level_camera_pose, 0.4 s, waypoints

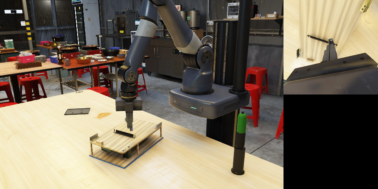R -65 451 1039, -1 100 -1, 100 1 4, 0. Base. Camera 1332, -1 29 96, 100 3 0
R484613510499600499600501504000 B500500500

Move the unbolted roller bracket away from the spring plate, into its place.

R483613505500600499587501549003
